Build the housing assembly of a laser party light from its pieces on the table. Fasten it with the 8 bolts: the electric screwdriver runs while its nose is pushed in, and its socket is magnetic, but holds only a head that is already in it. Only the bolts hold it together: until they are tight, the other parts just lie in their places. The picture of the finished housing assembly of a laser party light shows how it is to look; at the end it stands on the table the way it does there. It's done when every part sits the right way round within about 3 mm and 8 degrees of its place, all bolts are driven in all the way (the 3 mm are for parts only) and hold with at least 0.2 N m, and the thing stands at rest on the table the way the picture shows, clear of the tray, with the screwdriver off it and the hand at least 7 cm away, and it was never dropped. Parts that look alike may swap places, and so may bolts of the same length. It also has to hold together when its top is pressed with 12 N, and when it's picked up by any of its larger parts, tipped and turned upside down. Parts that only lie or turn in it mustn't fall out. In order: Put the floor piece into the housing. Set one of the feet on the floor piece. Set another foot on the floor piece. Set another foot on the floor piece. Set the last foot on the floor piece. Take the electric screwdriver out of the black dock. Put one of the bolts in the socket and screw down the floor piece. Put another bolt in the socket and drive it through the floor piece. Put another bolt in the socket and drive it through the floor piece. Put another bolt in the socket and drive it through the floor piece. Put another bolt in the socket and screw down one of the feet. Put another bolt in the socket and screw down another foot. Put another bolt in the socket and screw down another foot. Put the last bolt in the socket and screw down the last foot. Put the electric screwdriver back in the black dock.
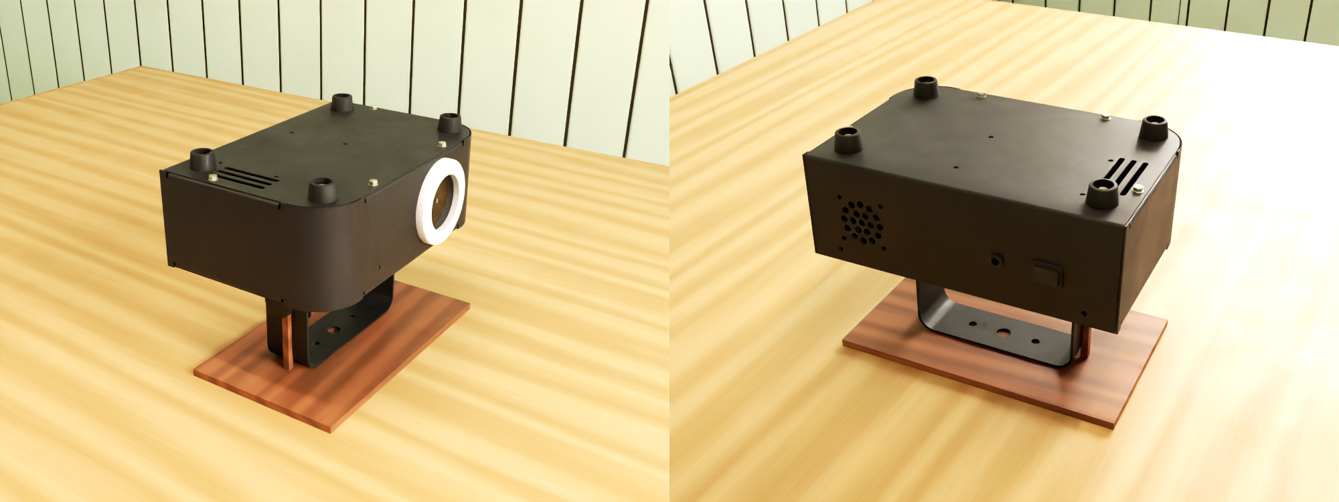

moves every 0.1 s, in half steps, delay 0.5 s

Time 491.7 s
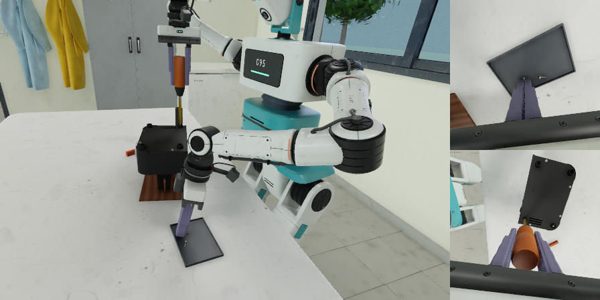C524 R465542473500600499402500478036e456489547 L479621384478597497510499401002e560541355

L500500500501500496500
L502500499501500491500
R501500502 L502500499501500485500
R499500503 L503502501502500480500
L503504501502500480500
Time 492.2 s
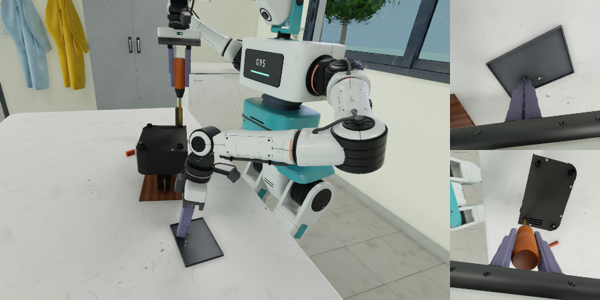C524 R465544474500600499402500478036e456490547 L480621383478597497510499401005e561541355

R497500499 L503504501502500487500
L502502499500500494493
R499500498 L502502499
hold
R501500497
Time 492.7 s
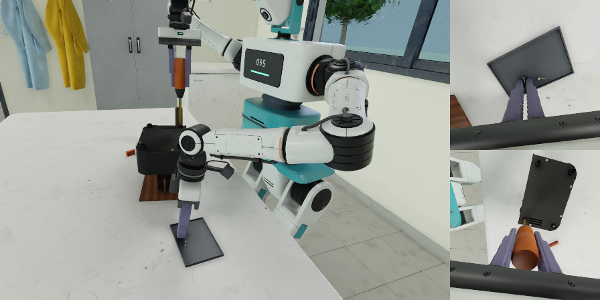C524 R465544474500600499402499478036e456490547 L480621383488599498510499401007e555540357

hold
R504500499
R503500501
hold
R499500503
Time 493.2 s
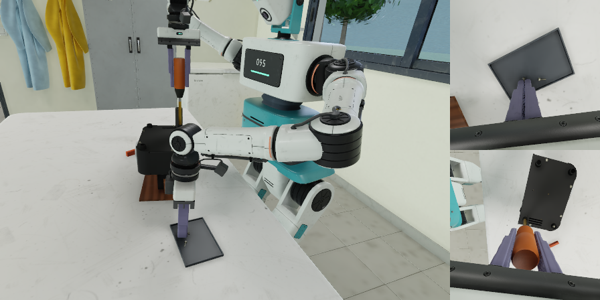C524 R465544474500600499402500478036e456490547 L480622384495600499510499401002e552540358

hold
R498500501
R496500499
R495500497
R495500497
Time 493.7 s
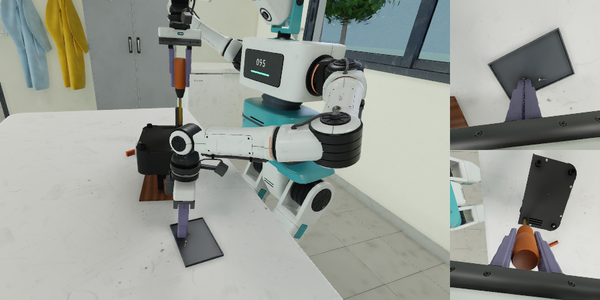C524 R465544474499600499402499478036e456489547 L480622384495600499510499401002e552540358

hold
hold
R497500499
hold
hold
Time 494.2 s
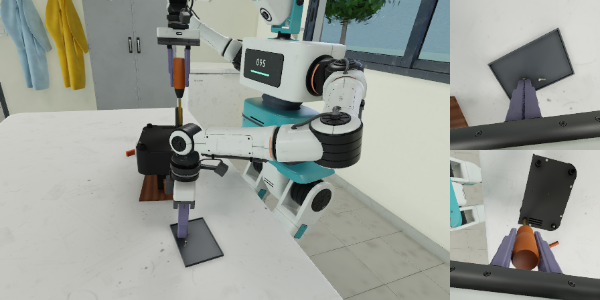C524 R464544474501600499402501478036e456490547 L480622384495600499510499401002e552540358

hold
hold
hold
hold
hold
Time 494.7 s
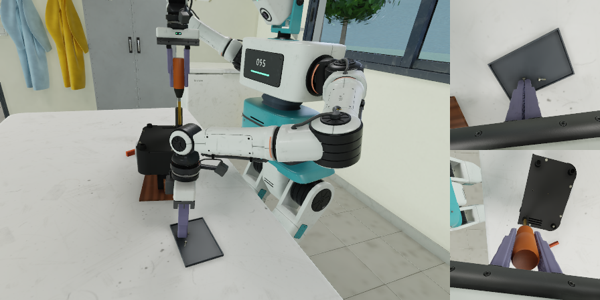C524 R464544473501600500402501478036e456490547 L480622384495600499510499401002e552540358

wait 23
L500500500
L500490500
R500500500 L498474501502498499500
R503500501 L497450503504494501500
R504502501 L495428510510486503500
R503506501 L492412520519474506500
R502510499e501498502 L489408531528462507500
R500512500 L487412542536452507500
R502512499 L483418554542448505500
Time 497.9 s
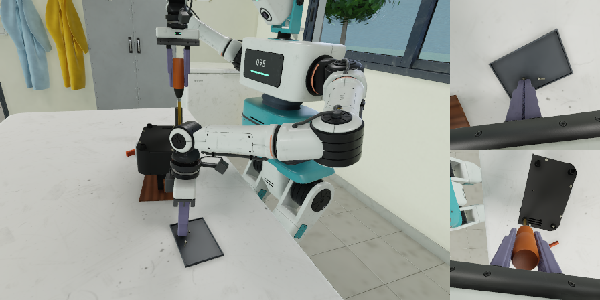C524 R464544473501600500402501478036e456490547 L480619384495600499511500401002e552539358

L478426560546446504500
L477432563551444500500
L474438568556444496500
R498510501 L473444570558446491500e518508496
L471450571561448486500
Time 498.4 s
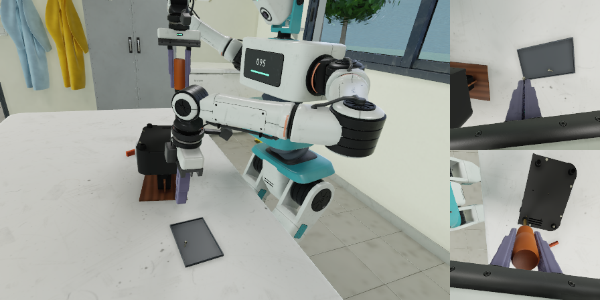C524 R465544474500600500402499478036e456489547 L478597390487598516538520410002e557533355

L472456573564450483500
R500510500 L471460575565454480500
L471466575568458475500
L471474577569464472500
L469484578568470471500
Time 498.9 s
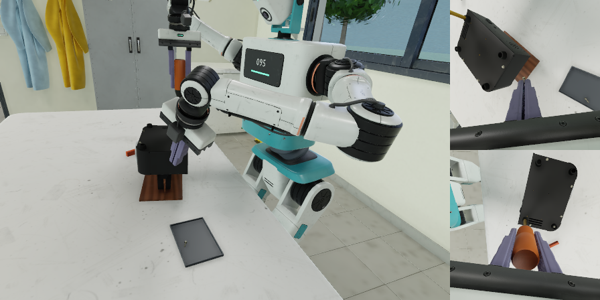C524 R465545473500600500402499478036e456490547 L472579408471582549575551458002e562534354

L467494577566474471500
R500510500 L469504570559480474500
L476512553540488480500
L484514533523494488500
hold
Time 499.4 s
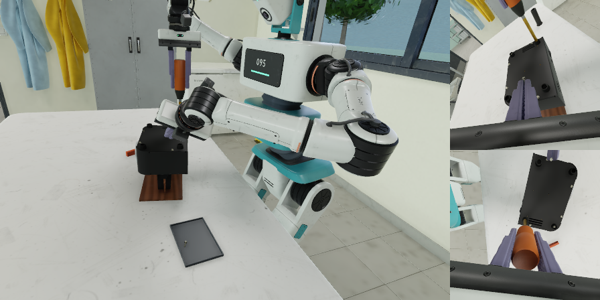C524 R465545474500600499402499478036e456490547 L465569428459550576590537523002e563543355

L499502503
hold
R500510500
hold
hold
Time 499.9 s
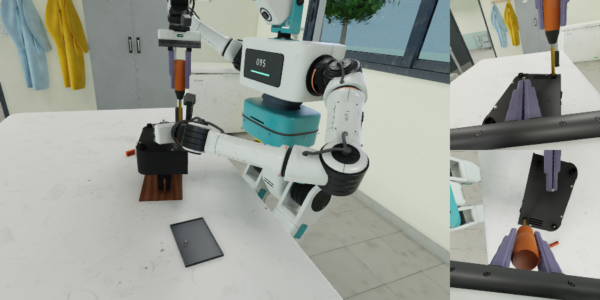C524 R465545474500600499402499478036e456490547 L458570445454522586589501547002e559557361

hold
hold
R500510500
hold
hold
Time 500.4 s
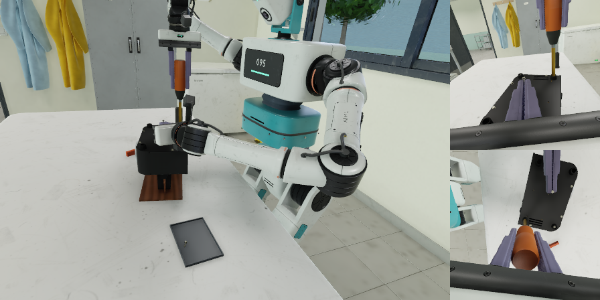C524 R465545474499600499402499478036e456490547 L458570445454522586588501547002e559557361

hold
R500510500
hold
hold
hold
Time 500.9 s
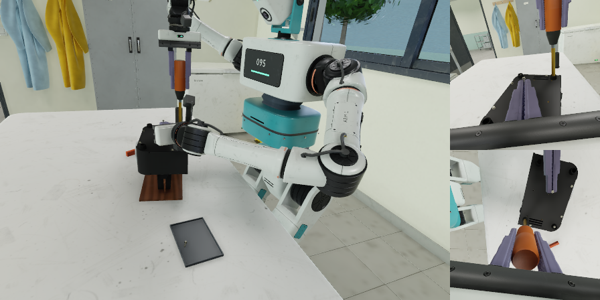C524 R465545474499600499402499478036e456490547 L458570445454522586588501547002e559557361

R500510500
hold
hold
hold
hold
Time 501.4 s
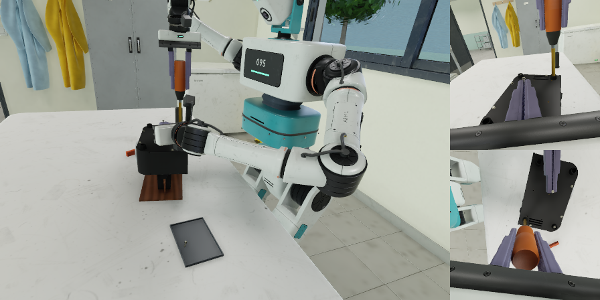C524 R465546474499600499402499478036e456490547 L458570445454522586588501547002e559557361

hold
hold
hold
hold
hold
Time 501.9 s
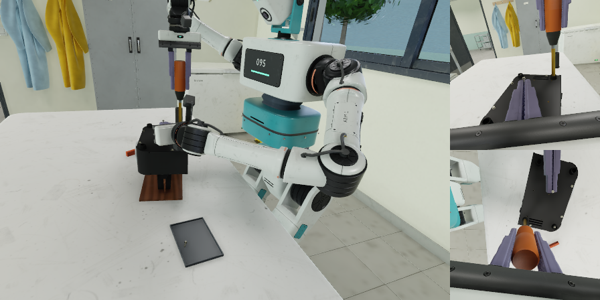C524 R465546474499600499402499478036e456490547 L458570445454522586588501547002e559557361

hold
hold
hold
hold
hold
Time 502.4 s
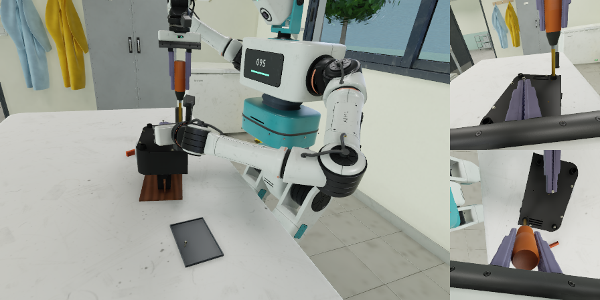C524 R465546474499600499402499478036e456490547 L458570445454522586588501547002e559557361

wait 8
R500504500
R500498500
R499484498500502500500
R497466497500508500500
R492444490500524500500
R487432475500548500500
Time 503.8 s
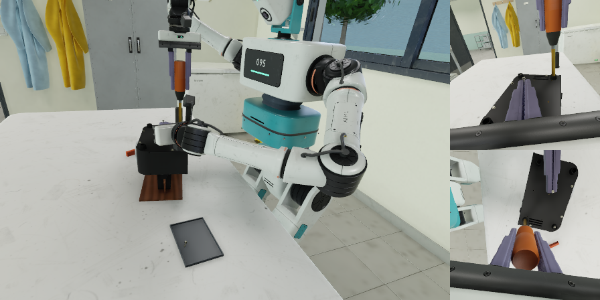C524 R465546474500600499402499478036e456490547 L458570445454522586588501547002e559557361

R482434460500570500500e523452461
R479442450500582500500
R478450442499586503500
R478460436499588503500
R483478432501586502500
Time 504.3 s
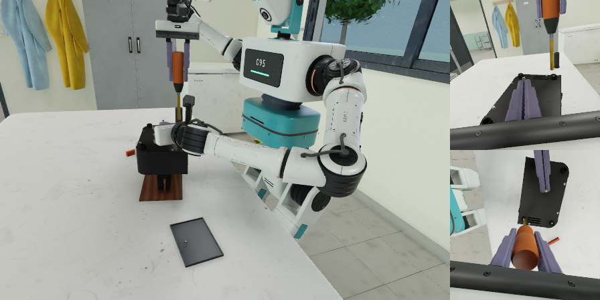C524 R464537472500600500400500491036e457487546 L458570445454522586588501547002e559557361

R491498431500578500500e526480434
R498512444498558501500
R501516466499534503500
R501514485499514503500
R501508496
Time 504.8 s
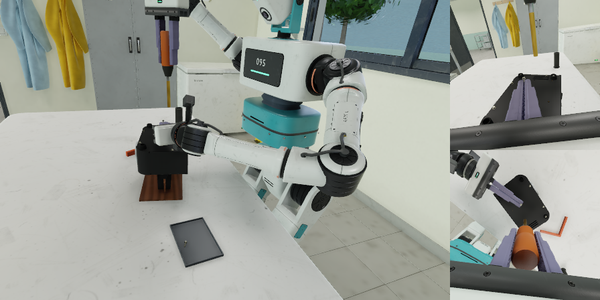C524 R458524457500600500424499565036e463476531 L458570445454522586588501547002e559557361

R502502499
R501500502
hold
R500498500
hold
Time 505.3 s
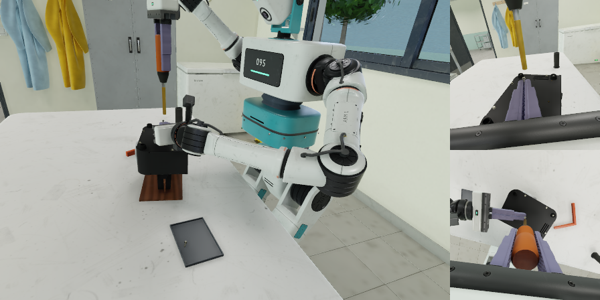C524 R458527447499600501453499588036e467474519 L458570445454522586588501547002e559557361

hold
hold
hold
hold
hold
hold
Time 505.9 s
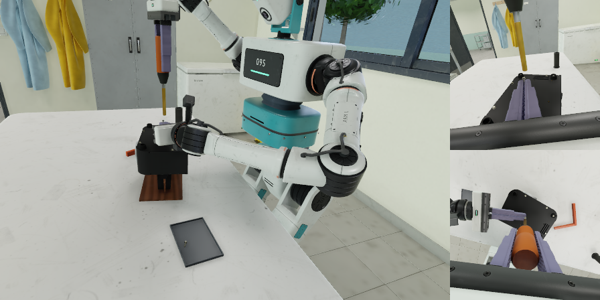C524 R458527447499600501453499588036e467474520 L458570445454522586588501547002e559557361

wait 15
R500500500
R497504499
R495510497
R495514497
R497514499500498500500
R498510501500492500500
R500506500500476500500
R500502500500448500500
R500502500500424500500
R498500501499412498500 L500498500
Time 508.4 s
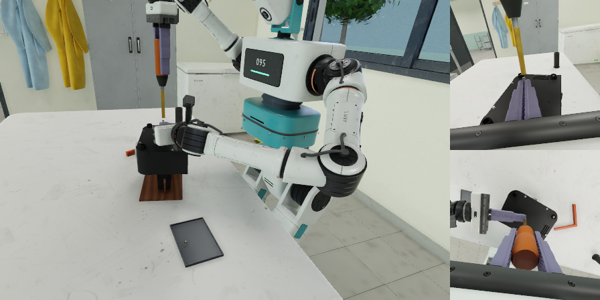C524 R457530447499600501453499588036e466475519 L458570445454522586588501547002e559557361

R498500501499406498500
R498500501499404498500e489516499
R501498502500410500500
R501498502500428500500
R500500500500448500500
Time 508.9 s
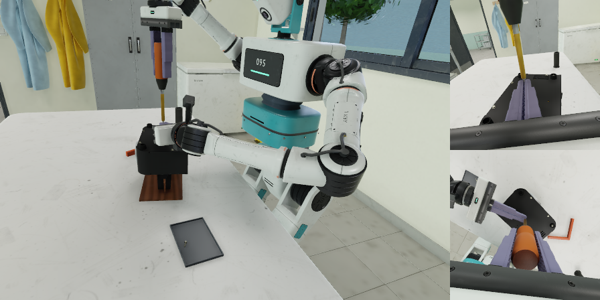C524 R457532446499600500424499565036e464478519 L458570445454522586588500547002e559557361

R500500500502474499500
hold
hold
R501500502500500500500
hold
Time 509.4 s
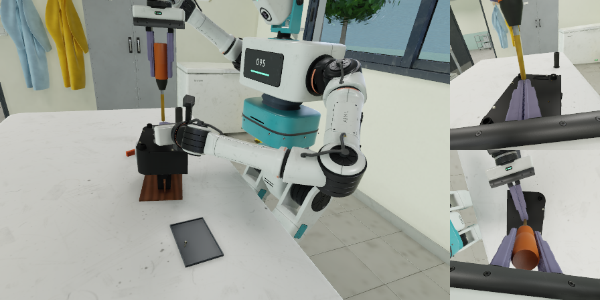C524 R456532446499600499401499489036e460483519 L458570445454522586588501547001e559557361

hold
hold
hold
hold
hold
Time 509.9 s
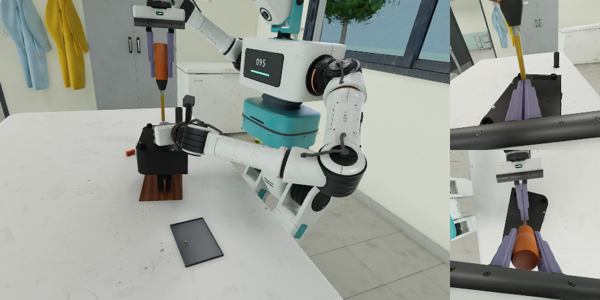C524 R456532446500600500403499477036e460483519 L458570445454522586588501547002e559557361

hold
hold
hold
hold
hold
L500498500503500501500
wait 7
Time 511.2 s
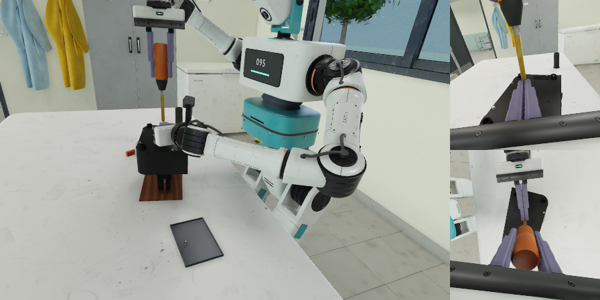C524 R456532446500600499403499477036e460483519 L458570445454521586588501547002e559557362

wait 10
L500498500500500500514
L500498500500500500512
hold
L502500499
R502496499
R501486497500502500500 L507498489
R503476497500506500500 L514494474498500501500
R514468487500528500500 L525490449487502500500e528462476
R530468471500556500500 L531486430473504501497
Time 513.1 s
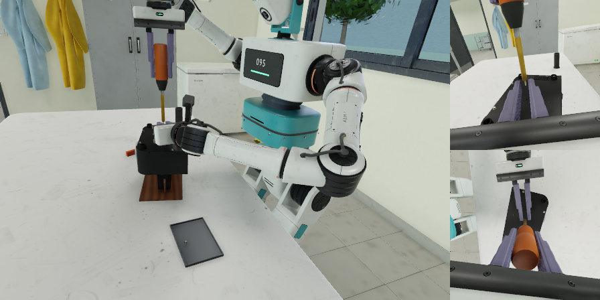C524 R456532446500600500403500477036e460483519 L458570445454522586588501547014e559557361

R545486457500578500500 L535496416458506500507
R555510450498588501500 L536514412449510498500
R553530450498590501500 L533528411444514498500
R548540454500586500500e528488465 L533538411442516496500
R533540468500562500500 L531546411444516496500
